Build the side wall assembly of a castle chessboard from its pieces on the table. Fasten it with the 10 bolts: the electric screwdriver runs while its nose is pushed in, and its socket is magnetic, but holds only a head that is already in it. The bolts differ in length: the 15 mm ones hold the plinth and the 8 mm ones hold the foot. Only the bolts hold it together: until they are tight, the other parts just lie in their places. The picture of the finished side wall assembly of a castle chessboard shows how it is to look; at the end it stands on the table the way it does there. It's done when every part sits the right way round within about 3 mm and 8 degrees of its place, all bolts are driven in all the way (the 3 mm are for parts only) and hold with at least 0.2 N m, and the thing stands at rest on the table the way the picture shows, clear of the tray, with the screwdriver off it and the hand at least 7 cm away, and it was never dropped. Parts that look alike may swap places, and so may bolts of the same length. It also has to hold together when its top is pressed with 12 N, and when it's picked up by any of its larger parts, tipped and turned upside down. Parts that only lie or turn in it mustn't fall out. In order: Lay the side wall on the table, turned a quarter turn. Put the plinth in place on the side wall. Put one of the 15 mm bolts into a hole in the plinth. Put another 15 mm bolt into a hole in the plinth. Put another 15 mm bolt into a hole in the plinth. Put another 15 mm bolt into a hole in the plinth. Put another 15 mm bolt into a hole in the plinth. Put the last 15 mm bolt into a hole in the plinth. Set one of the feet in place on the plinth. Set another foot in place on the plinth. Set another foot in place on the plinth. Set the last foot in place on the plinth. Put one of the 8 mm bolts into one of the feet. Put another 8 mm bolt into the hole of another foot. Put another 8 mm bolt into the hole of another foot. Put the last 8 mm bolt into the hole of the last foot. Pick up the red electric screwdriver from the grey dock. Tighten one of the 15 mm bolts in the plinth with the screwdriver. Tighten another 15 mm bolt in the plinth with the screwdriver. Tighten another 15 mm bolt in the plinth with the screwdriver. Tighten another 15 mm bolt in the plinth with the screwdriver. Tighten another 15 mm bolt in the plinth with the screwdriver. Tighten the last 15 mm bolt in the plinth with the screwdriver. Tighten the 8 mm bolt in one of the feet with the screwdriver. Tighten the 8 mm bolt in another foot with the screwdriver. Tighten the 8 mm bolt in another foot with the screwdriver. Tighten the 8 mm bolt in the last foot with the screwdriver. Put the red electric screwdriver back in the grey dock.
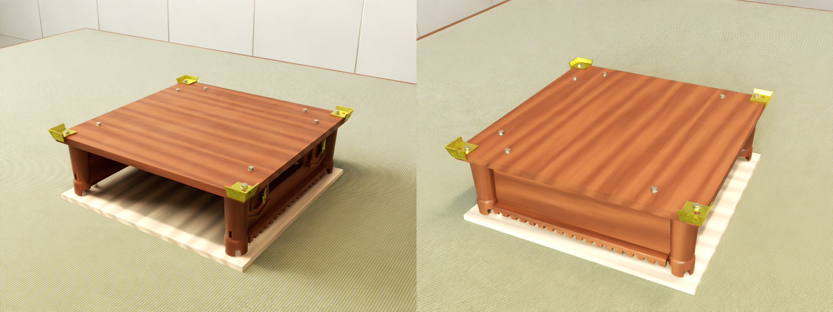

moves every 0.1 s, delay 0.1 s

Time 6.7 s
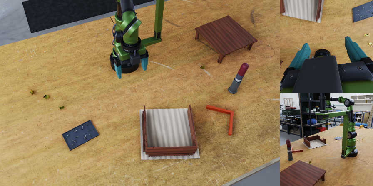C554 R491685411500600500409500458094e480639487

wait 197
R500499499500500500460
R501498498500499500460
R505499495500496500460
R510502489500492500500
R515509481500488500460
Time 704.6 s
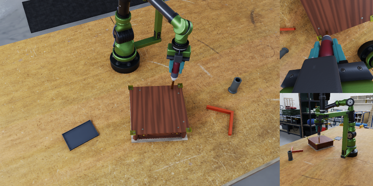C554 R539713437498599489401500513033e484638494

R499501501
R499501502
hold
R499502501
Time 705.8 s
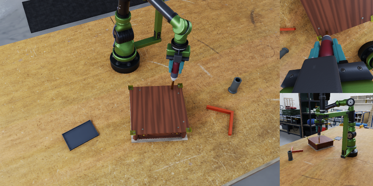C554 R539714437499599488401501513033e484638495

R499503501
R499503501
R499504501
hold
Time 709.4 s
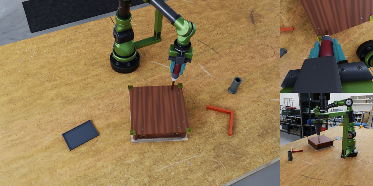C554 R541714436494600492401495512033e486639490

R513504488511500511500
R513505488511500511500
R512505489510501510500
R511504490509501509500
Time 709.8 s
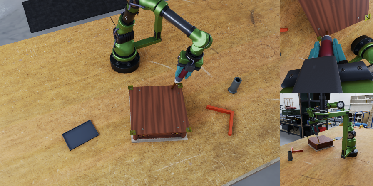C554 R546715431478597507403477509033e497646473

R508499493507500506500
R505492496504500503500
R502487498499500498500
R499484499494500494500
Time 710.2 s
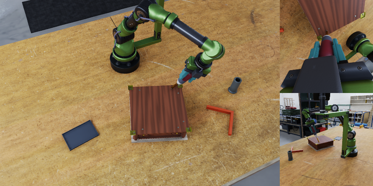C554 R550715428468593517406466507033e506653464

R495482500489500489500
R494482501485500484500
R495484502485500484500
R496489502487500487500
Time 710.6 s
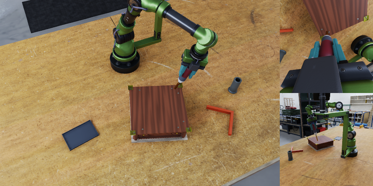C554 R548708428484599502402484511033e496645474

R497496501492499492500
R498502500496499496500
R499504500
R499503500
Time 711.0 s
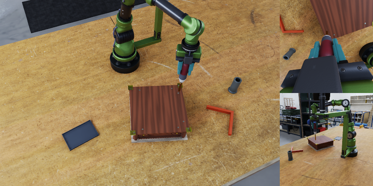C554 R547706428498599489401499511033e489640485

R500501500
hold
hold
hold
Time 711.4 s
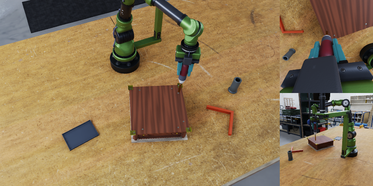C554 R547707428498599489401499511033e489640485

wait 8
R500500500
R500502501
R500504503
R500505504
R500505504500500499500
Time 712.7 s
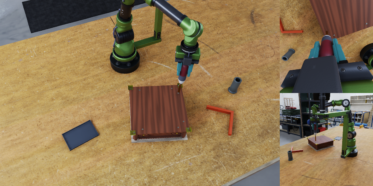C554 R547709429498599489401499511033e489640485

R500506504
R500505503
R500504502
R500503501
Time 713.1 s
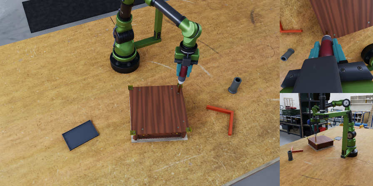C554 R547712431499599489401500511033e488640486

R500503500
R500503500
hold
R499501501
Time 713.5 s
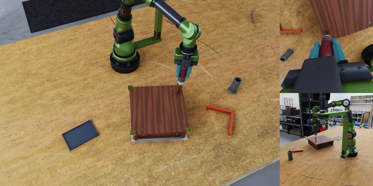C554 R547713431499599489401500511033e489640486

hold
R500501501
R500502501
hold
R499502501
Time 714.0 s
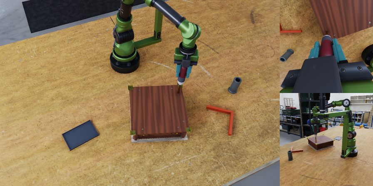C554 R547713431499599488401500511033e488640486

hold
hold
hold
hold
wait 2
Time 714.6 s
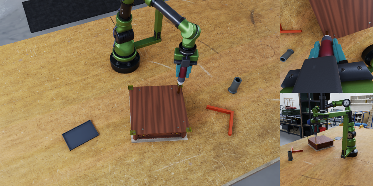C554 R547713431499599488401501511033e488640486

R499503501
R499504501
hold
hold
R499504500
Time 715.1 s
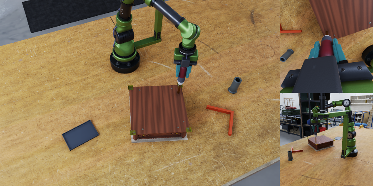C554 R546714431499599488401501511033e488640486

hold
hold
hold
R499503501
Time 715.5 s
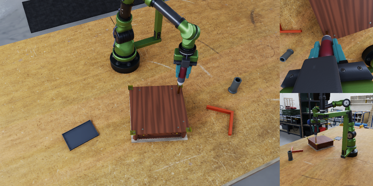C554 R546714431500599488401501511033e488640486

hold
R499503501
hold
R499504501
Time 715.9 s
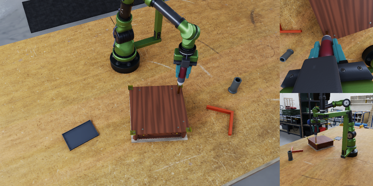C554 R546714431500599488401501511033e488640486

hold
hold
R499504501
R499504501501502501500
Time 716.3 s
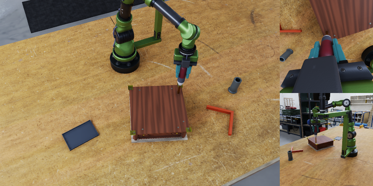C554 R547714431500599488400501510033e488640486

hold
hold
hold
hold
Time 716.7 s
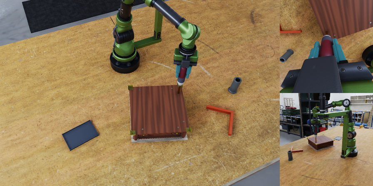C554 R547714431499599488401501511033e488640486

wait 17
R500502501
R500501502499500501500
R501500506496500502500
R502500510493500502500
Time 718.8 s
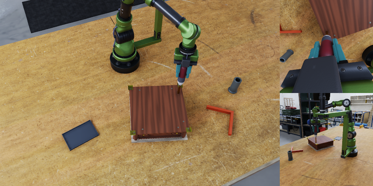C554 R547714432499599486401500511033e488640486

R502501513489500502500
R502502516487500502500
R502503517486500503500
R503503518485500503500
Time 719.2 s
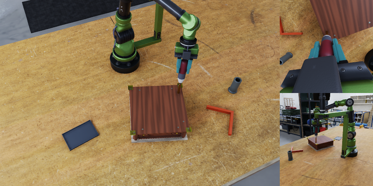C554 R548714438496595469401499512033e486639493

R503503517486500502500
R503501514488500502500
R502496509492500501500
R501490505497501500500
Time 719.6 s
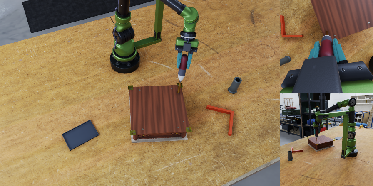C554 R549715444493587450401499512033e484638498

R498488501502504500500
R494488497507508499500
R491489494512513497500
R491489492515516495500
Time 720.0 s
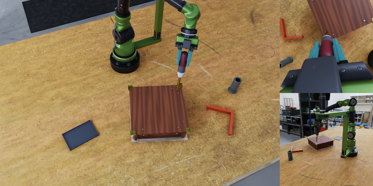C554 R547711444490589457402499520033e484638499

R494489491516518493500
R498489491516518493500
R501491492513515493500
R503495493510511494500
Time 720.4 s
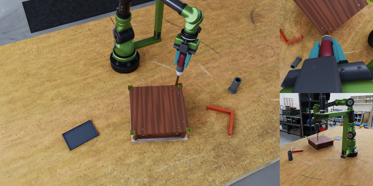C554 R545706440491598482411500545033e486639494

R503500496506507497500
R501504499
R500505500500501499500
R500503500
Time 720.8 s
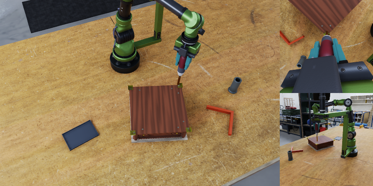C554 R546707439494599490415500552033e487639490

R500501500500500500500
hold
hold
hold
hold
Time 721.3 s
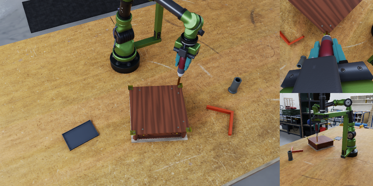C554 R546708439494599490415500553033e487639490

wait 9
R501500502
R503502504
R504503505
R503504505
R502504505
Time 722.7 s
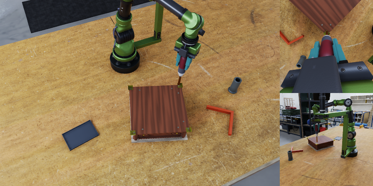C554 R547709440494599490415500553033e488639490

R502504503
R502503501
R501503500
R500502501
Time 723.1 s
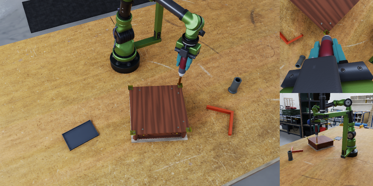C554 R548711441494599490415500553033e488639490

R499502501
hold
R500501501
R500501501
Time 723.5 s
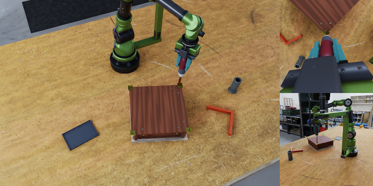C554 R548712442494599490415500553033e488639490

hold
R499500500
hold
hold
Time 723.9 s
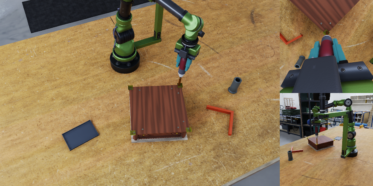C554 R548713442494599490415500553033e488639490

hold
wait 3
R499501501
R499502501
R499503501
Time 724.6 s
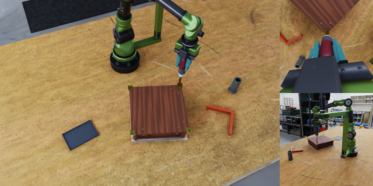C554 R548713442495599490415501553033e488639491

R499504500
hold
hold
hold
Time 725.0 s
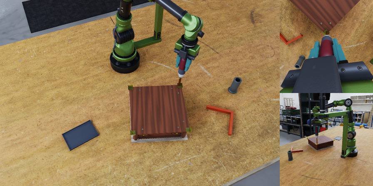C554 R548713442495599490415501553033e488639491

R499503501
R499504501
hold
hold
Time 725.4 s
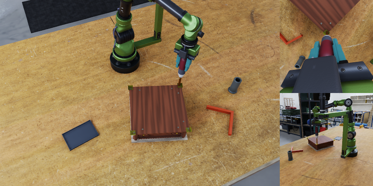C554 R548713442495599490415501553033e487639491

hold
hold
R499504500
hold
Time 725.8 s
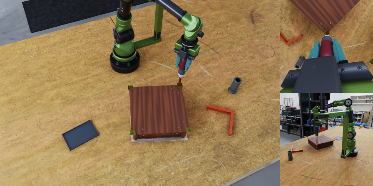C554 R548713442495599490415501553033e487639491

hold
hold
R499504501
hold
